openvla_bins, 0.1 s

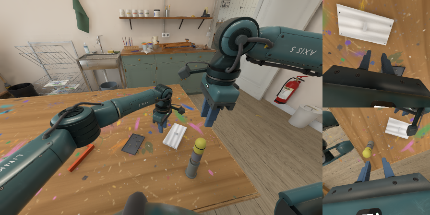R 138 32 344, -1 80 60, 2 -60 80, 33. L 8 107 588, 0 81 59, -48 52 -71, 30. Base. Camera 1273, 0 -80 -60

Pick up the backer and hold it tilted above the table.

128 128 128 128 128 128 76 128 128 128 128 128 128 70 128 120 128
